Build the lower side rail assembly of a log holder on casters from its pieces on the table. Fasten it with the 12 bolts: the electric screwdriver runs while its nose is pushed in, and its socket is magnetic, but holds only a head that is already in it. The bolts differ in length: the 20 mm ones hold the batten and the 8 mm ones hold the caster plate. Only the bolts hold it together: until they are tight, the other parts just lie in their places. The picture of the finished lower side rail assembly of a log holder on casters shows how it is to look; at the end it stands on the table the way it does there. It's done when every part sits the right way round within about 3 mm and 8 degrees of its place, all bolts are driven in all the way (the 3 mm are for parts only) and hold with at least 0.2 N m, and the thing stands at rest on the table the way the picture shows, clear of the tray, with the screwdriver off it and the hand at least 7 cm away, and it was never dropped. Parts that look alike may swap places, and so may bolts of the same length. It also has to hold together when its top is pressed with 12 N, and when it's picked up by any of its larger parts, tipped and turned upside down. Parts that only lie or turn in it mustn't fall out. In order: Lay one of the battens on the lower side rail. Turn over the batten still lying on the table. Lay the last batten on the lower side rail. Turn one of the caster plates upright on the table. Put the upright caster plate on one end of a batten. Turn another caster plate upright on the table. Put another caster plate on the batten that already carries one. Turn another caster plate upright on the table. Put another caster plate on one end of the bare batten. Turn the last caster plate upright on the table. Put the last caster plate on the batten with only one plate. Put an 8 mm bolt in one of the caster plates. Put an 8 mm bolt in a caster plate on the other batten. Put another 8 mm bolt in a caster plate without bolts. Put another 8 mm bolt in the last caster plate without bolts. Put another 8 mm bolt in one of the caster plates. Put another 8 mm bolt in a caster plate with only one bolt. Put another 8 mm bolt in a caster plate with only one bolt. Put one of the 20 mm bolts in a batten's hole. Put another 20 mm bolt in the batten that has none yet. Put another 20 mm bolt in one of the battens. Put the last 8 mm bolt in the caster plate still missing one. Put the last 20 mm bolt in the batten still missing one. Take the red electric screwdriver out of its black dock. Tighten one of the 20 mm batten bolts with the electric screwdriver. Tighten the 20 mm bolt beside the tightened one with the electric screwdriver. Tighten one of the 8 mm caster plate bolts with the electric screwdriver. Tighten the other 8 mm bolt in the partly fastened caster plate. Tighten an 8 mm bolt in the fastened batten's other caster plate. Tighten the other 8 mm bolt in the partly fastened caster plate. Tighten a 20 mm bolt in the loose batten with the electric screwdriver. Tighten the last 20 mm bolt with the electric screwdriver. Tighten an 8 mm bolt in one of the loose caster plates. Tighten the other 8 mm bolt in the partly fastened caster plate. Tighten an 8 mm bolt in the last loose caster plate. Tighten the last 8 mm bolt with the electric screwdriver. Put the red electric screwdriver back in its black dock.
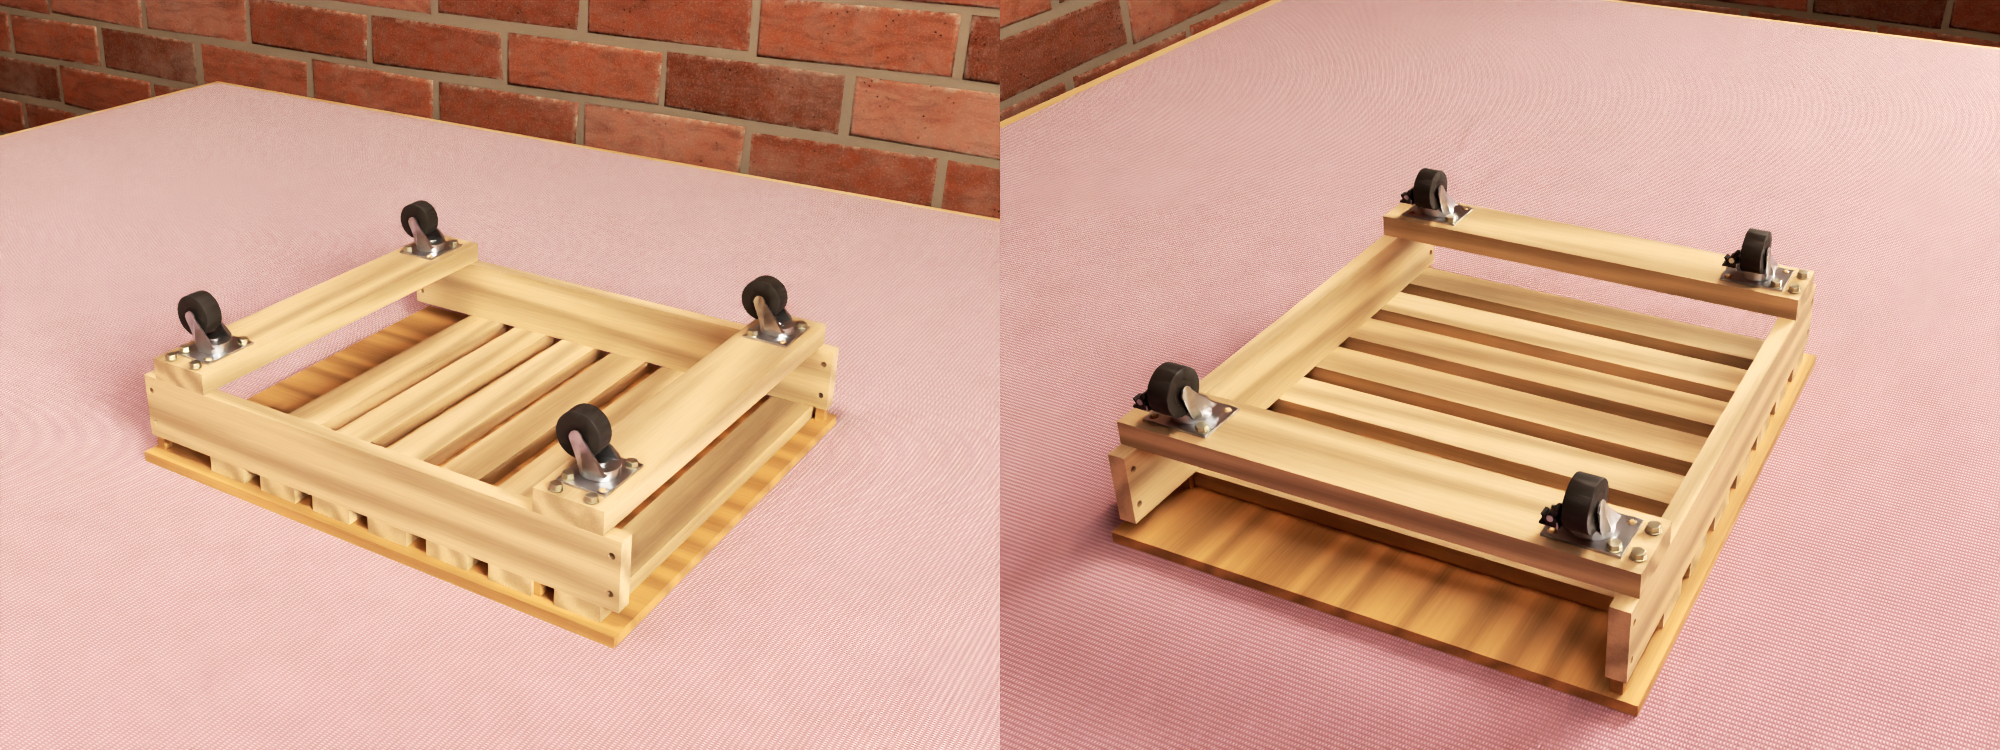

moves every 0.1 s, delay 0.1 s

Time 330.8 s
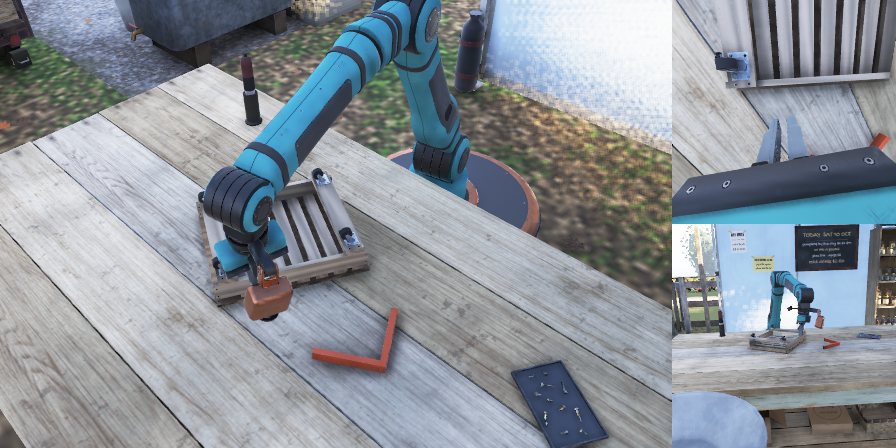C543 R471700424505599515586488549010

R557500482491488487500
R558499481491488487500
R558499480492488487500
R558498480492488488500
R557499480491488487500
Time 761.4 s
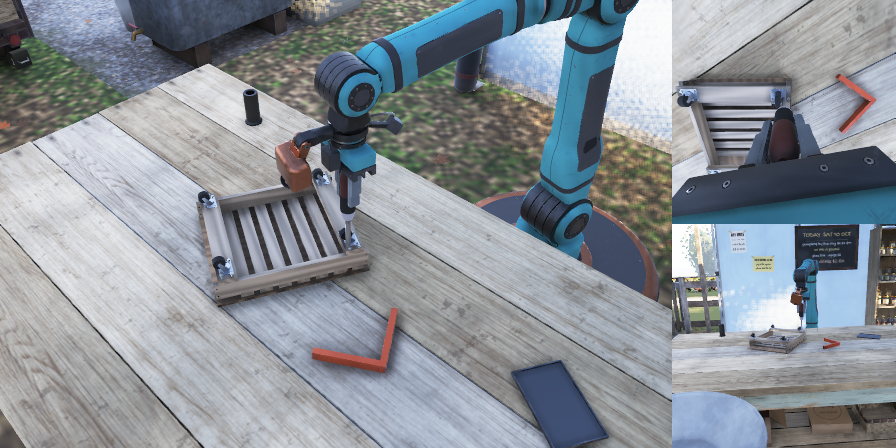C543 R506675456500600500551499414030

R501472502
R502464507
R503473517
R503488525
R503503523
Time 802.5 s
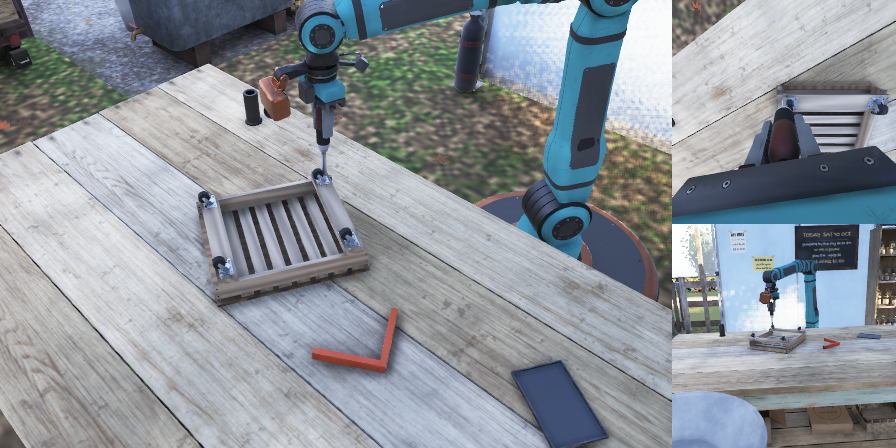C543 R493676512500600500551500414030

hold
hold
hold
hold
hold
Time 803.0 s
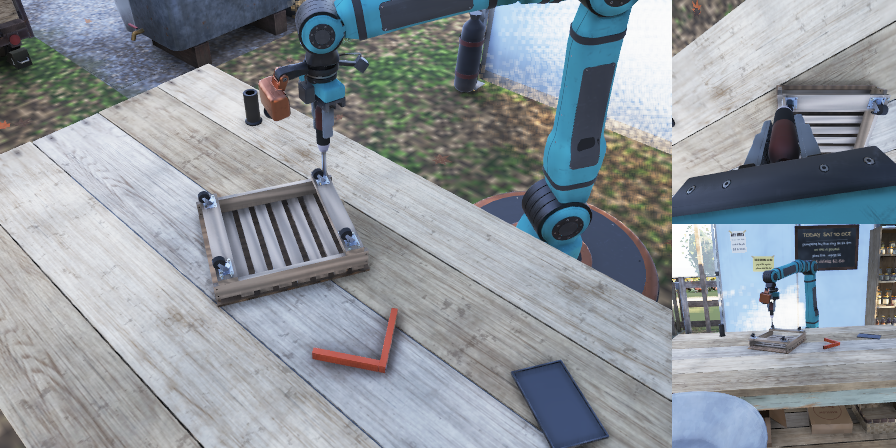C543 R493676512500600500551500414030

hold
hold
hold
hold
hold
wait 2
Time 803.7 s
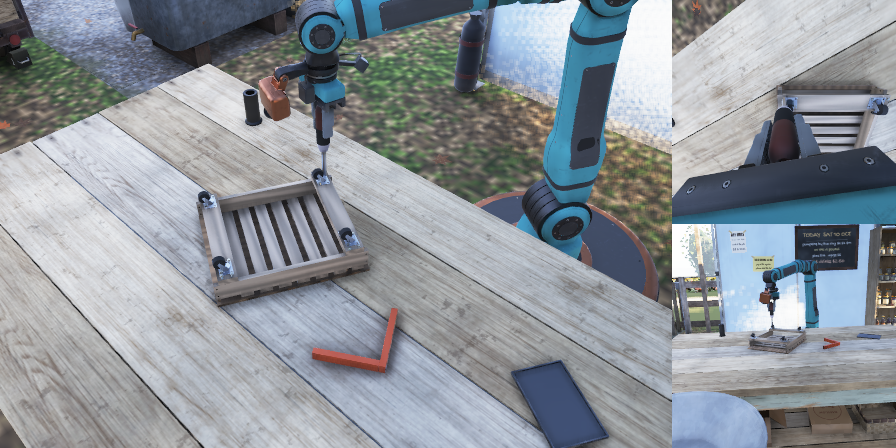C543 R493676512500600500551500414030

hold
hold
hold
hold
hold
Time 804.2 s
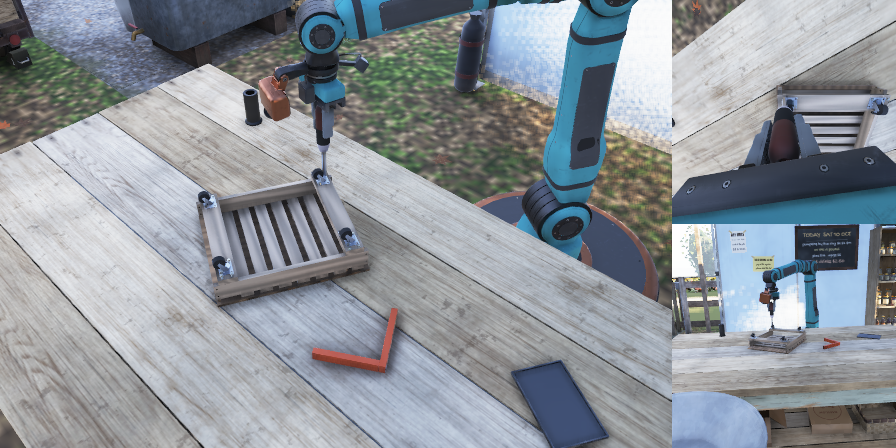C543 R493676512500600500551500414030

hold
hold
hold
hold
hold
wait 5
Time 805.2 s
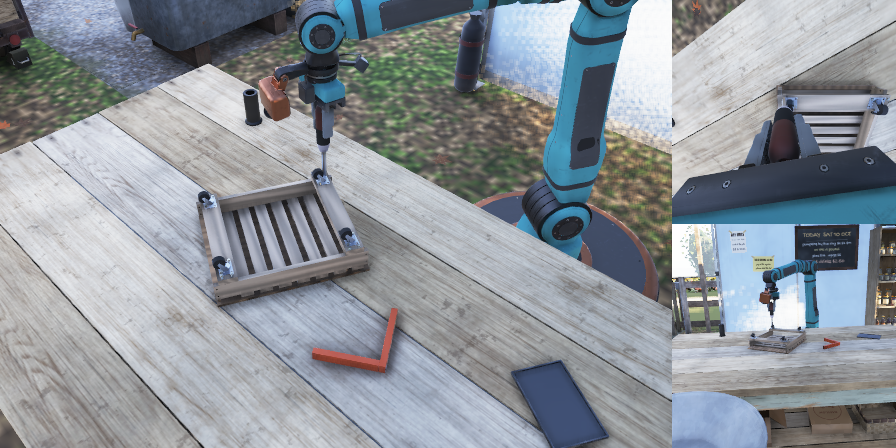C543 R493676512500600500551500414030

hold
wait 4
R501503500
R501501500
R501498500
R501493500
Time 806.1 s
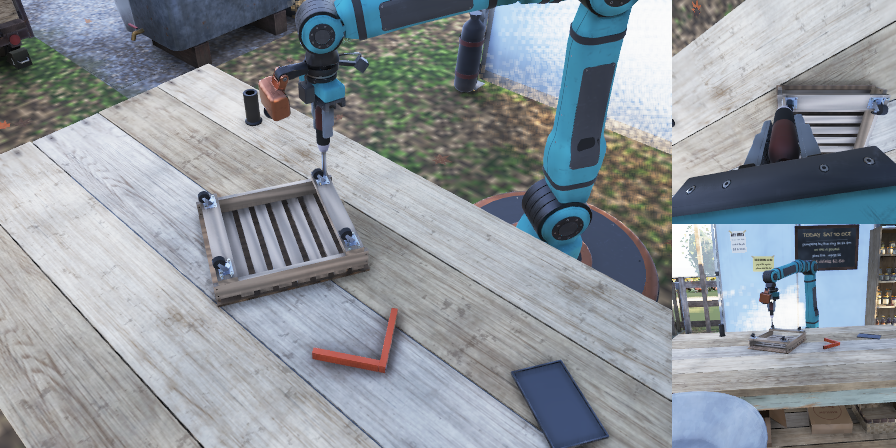C543 R493676512500600500551500414030

R501486500
R499474497
R496460492
R489456479
R482460466
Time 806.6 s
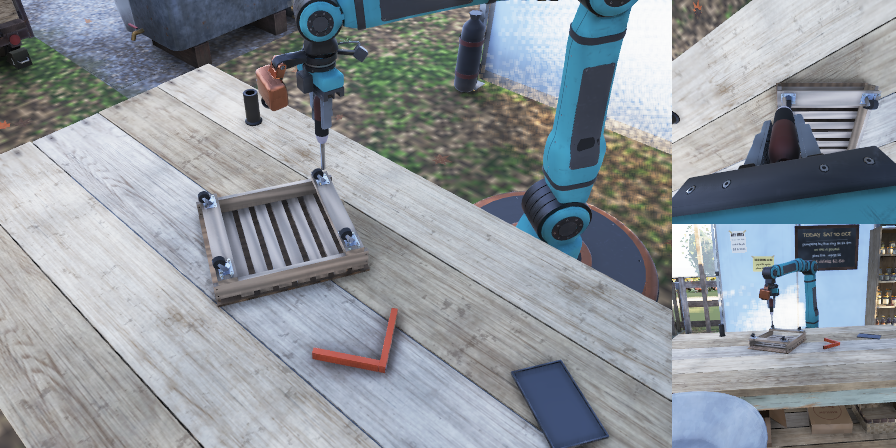C543 R492665510500600500551500414030

R476470454
R473480449
R472489446
R471495445
R471497445
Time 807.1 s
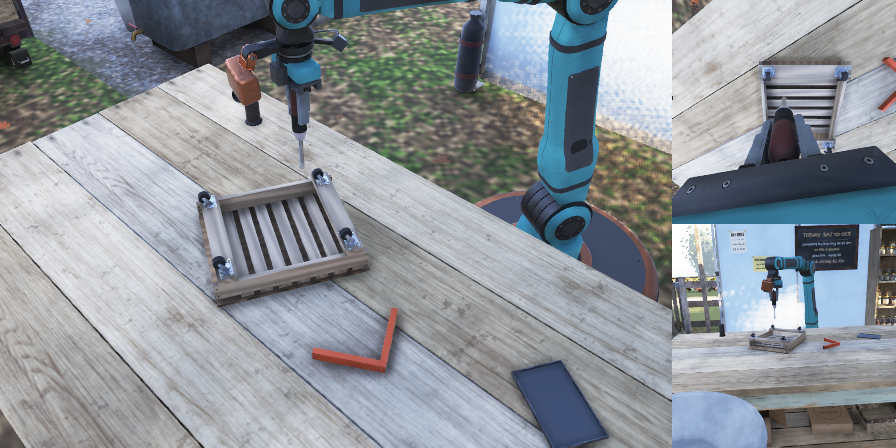C543 R479655489500600500551500414030

R471498445
R472498445
R471499444
R471500443
R471502443
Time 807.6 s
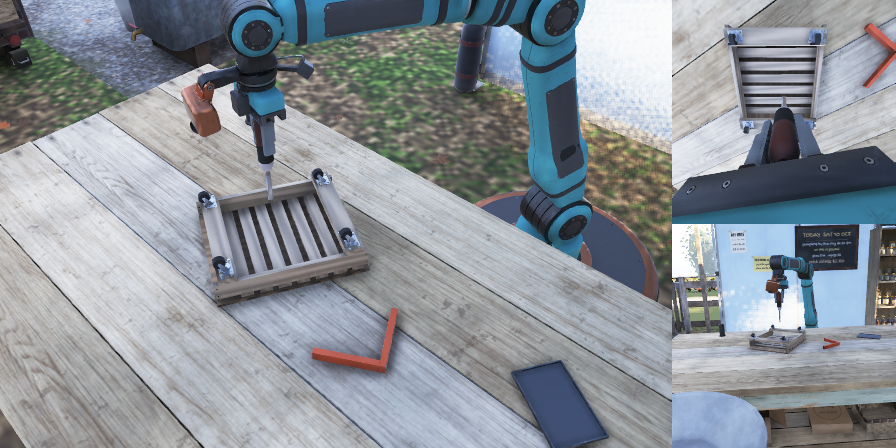C543 R465655463500600500551500414030

R472506445
R473511449
R478517457
R483520467
R490520479
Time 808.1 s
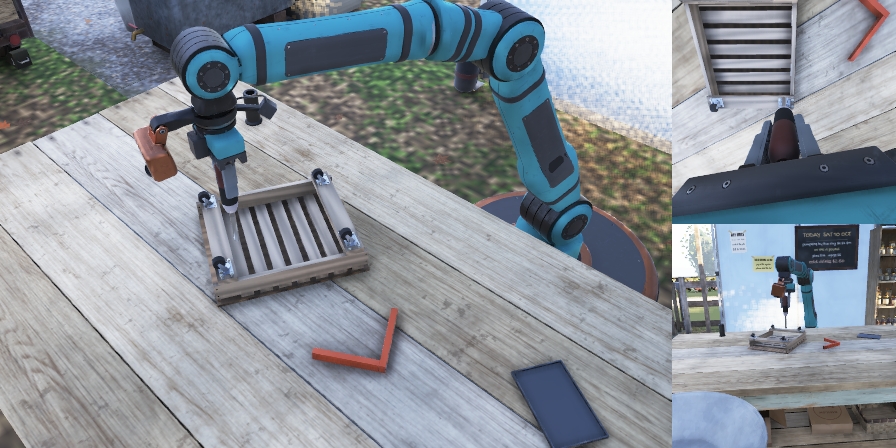C543 R452661440500600500551500414030

R495516488
R499513495
R500510498
R501508500
R502505500
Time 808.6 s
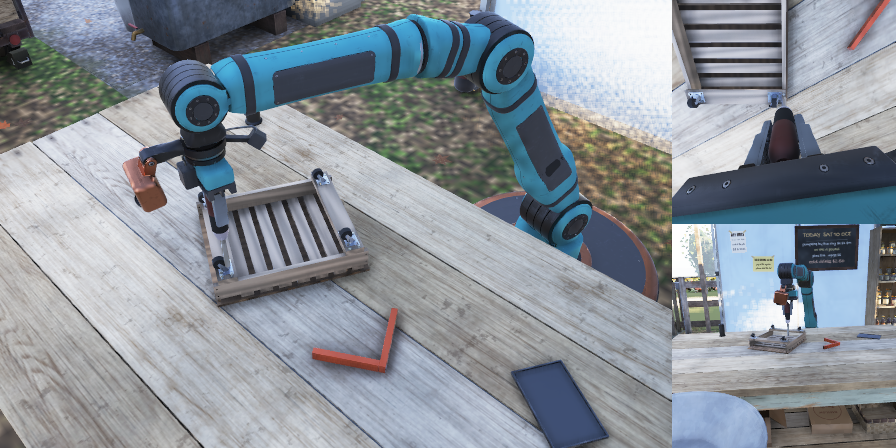C543 R450668436500600500551500414030

R502503500
R501501500
hold
hold
hold
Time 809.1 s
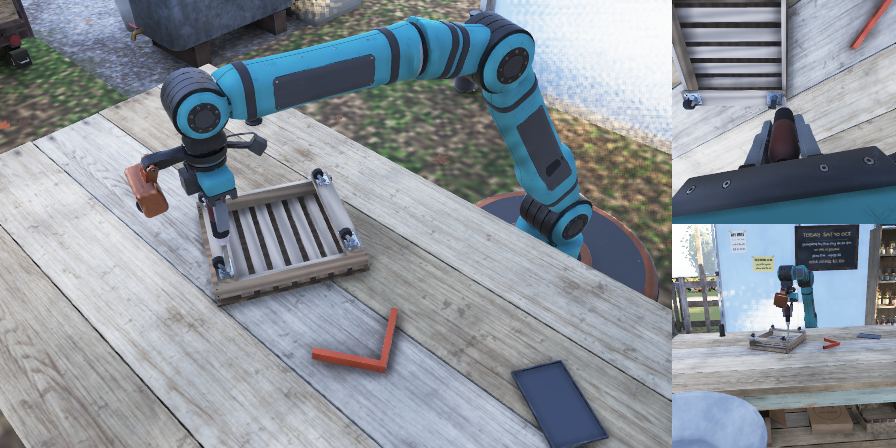C543 R450671436500600500551500414030

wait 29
R502499500
R503501501
R504501501
R504501502
R503500501
R503500501
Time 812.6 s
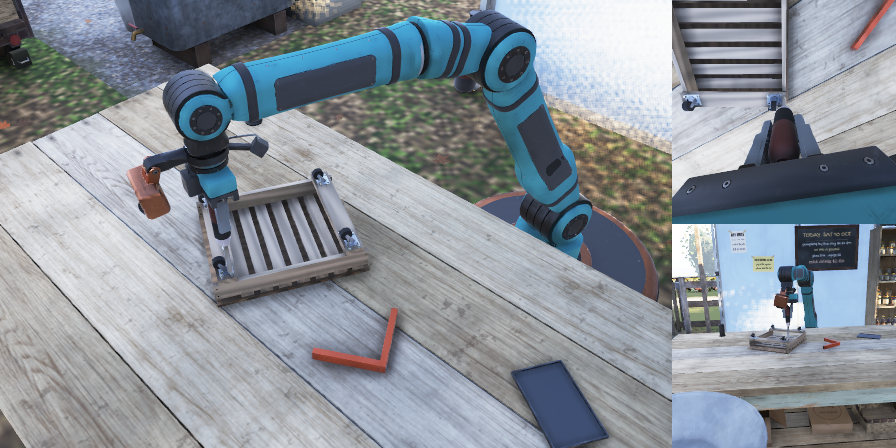C543 R451672436500600500551500414030

R502500500
hold
R501499500
R501500500
hold
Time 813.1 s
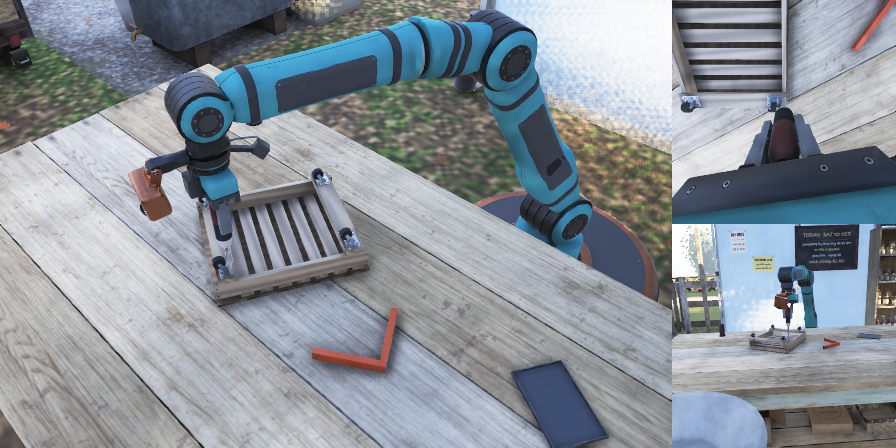C543 R451673436500600500551500414030

R502500500
hold
hold
R501500500
hold
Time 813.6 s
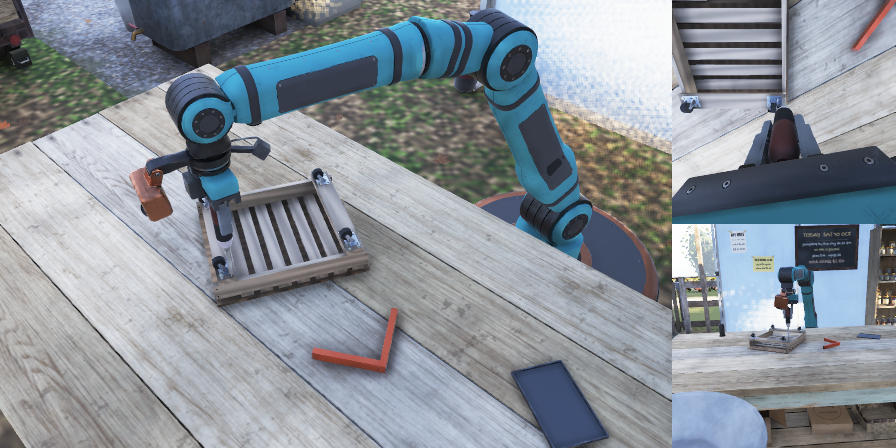C543 R451673436500600500551500414030

hold
hold
hold
hold
hold
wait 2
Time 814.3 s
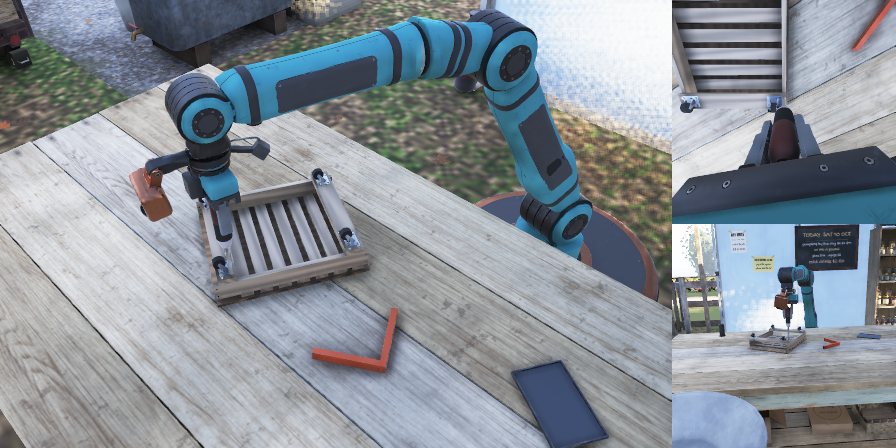C543 R451673436500600500551500414030

hold
hold
R501502500
hold
R501502500
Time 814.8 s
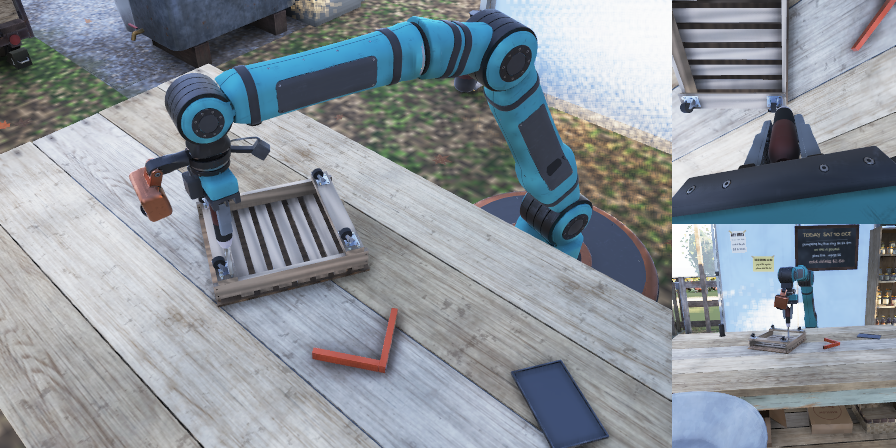C543 R451673436500600500551500414030

R501502500
R501503500
hold
hold
R501502500
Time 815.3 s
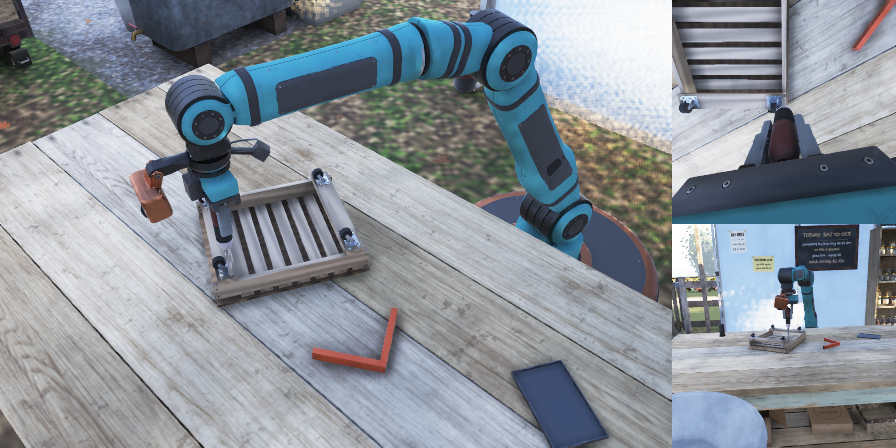C543 R451674436500600500551500414030

hold
R501503500
hold
R501503500
hold
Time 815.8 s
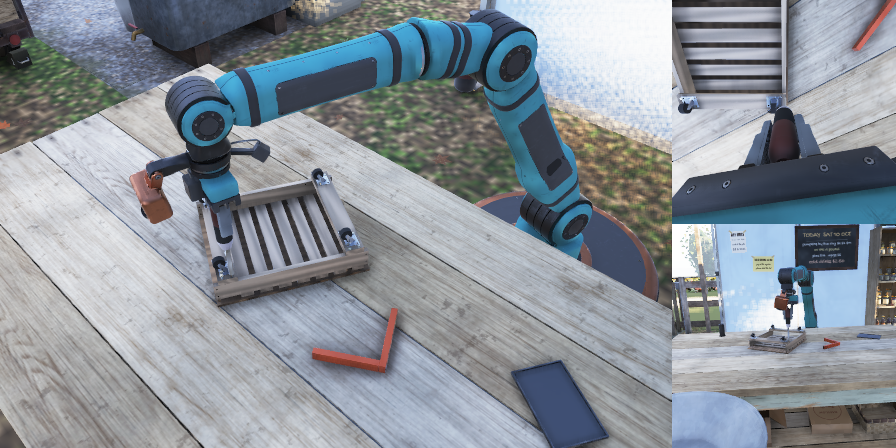C543 R451674436500600500551500414030

R501503500
hold
hold
R501503500
hold
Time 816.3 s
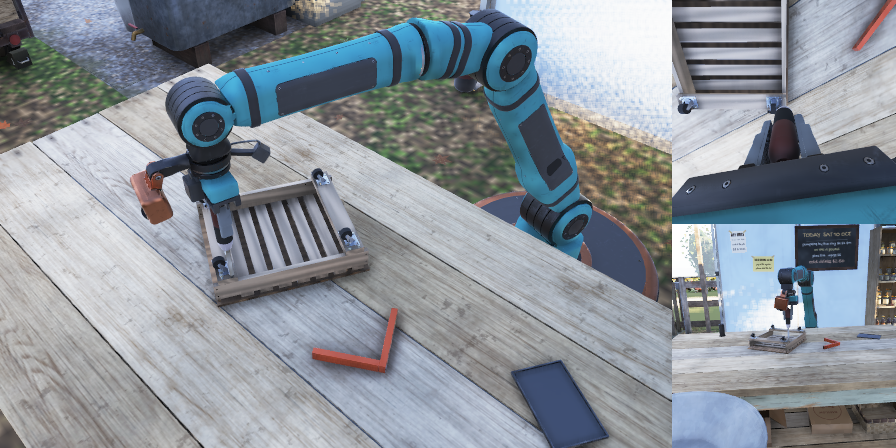C543 R451674436500600500551500414030

hold
R501503500
hold
hold
hold
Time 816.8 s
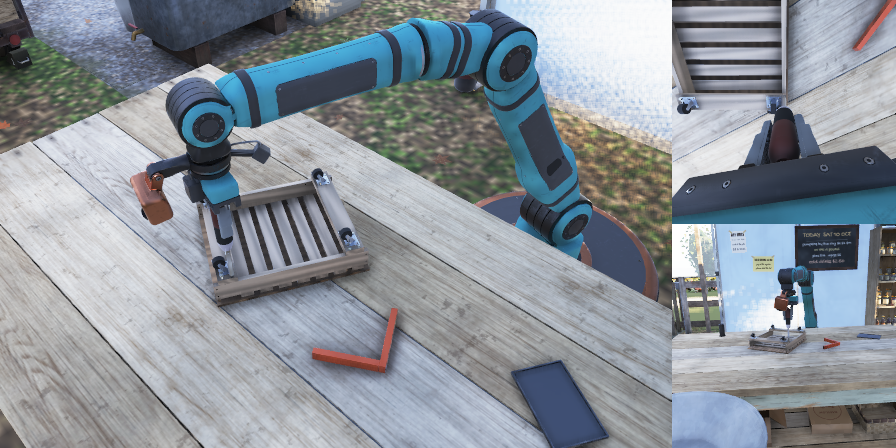C543 R451675436500600500551500414030

R501503500
hold
hold
hold
hold
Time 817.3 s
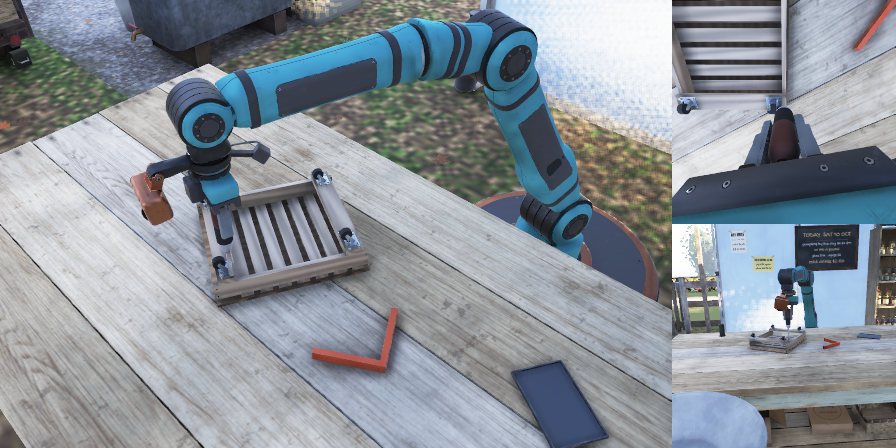C543 R451675436500600500551500414030

hold
hold
hold
hold
hold
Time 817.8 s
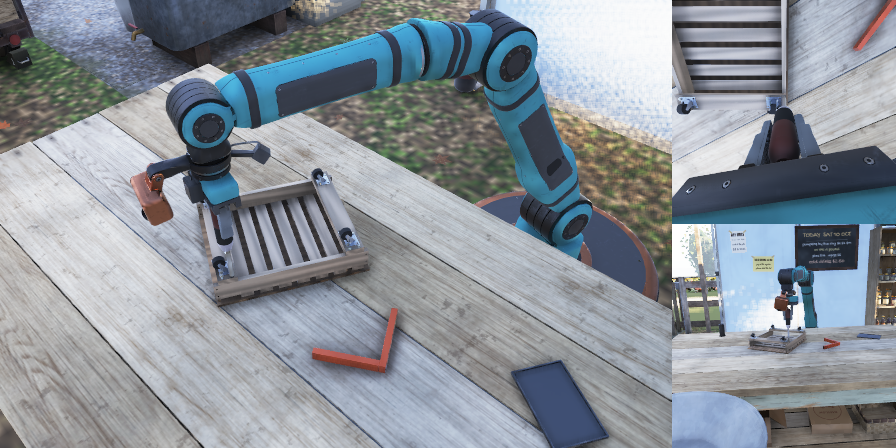C543 R451675436500600500551500414030

hold
hold
hold
hold
R501503500
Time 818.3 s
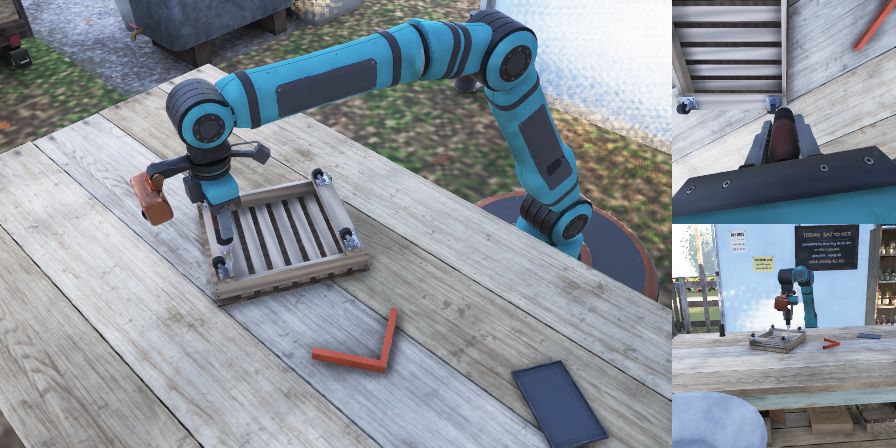C543 R451675436500600500551500414030

hold
hold
hold
hold
R501503500
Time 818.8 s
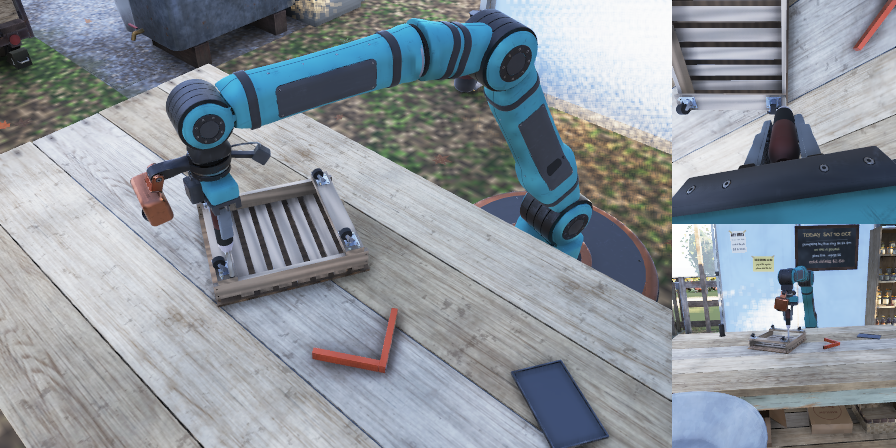C543 R451675436500600500551500414030

hold
hold
hold
R501503500
hold
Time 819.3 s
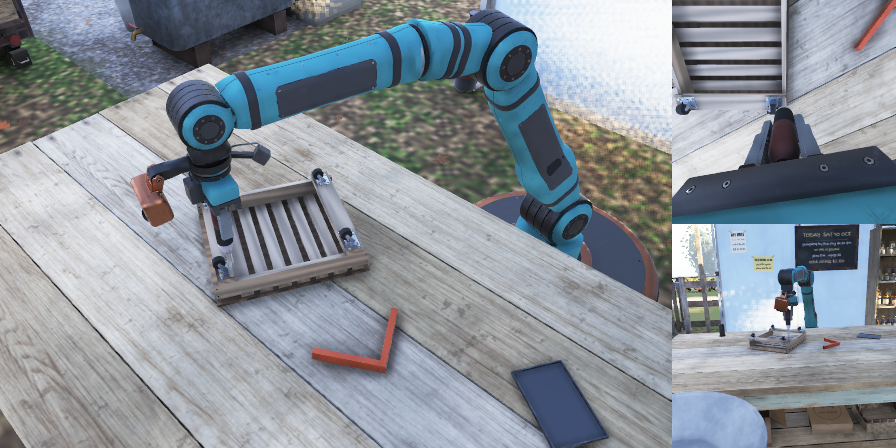C543 R451676436500600500551500414030

hold
hold
hold
R501503500
hold
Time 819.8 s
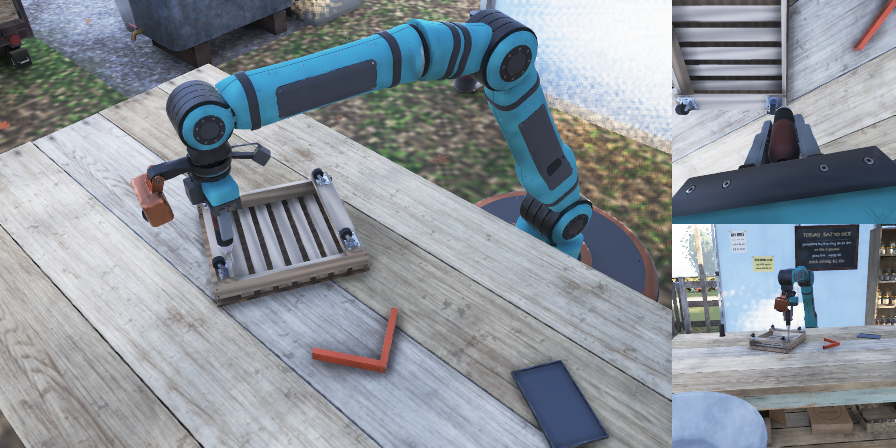C543 R451676436500600500551500414030

hold
hold
hold
R501503500
hold
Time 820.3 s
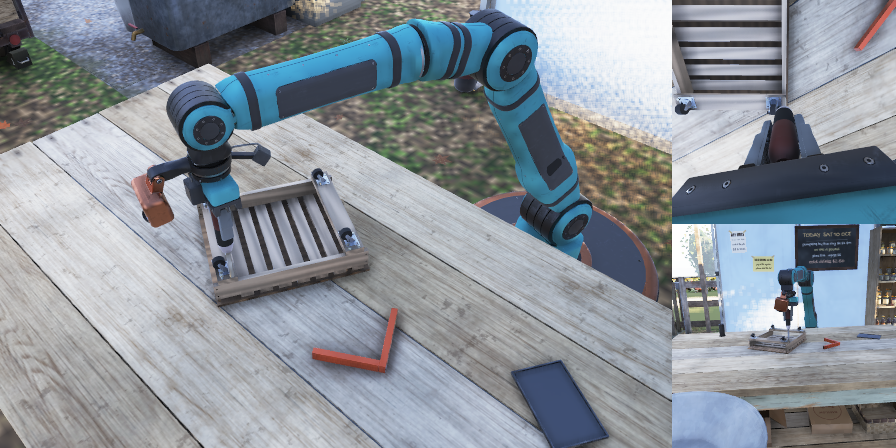C543 R451676436500600500551500414030

hold
hold
hold
hold
hold
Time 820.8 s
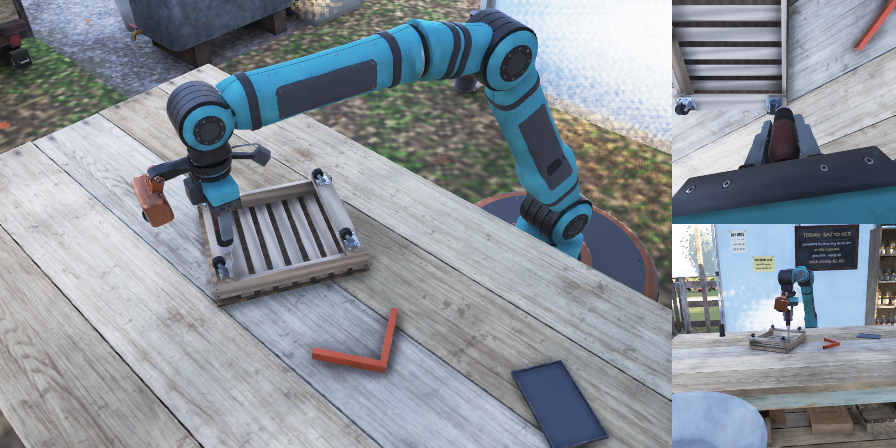C543 R451676436500600500551500414030

hold
hold
hold
hold
hold
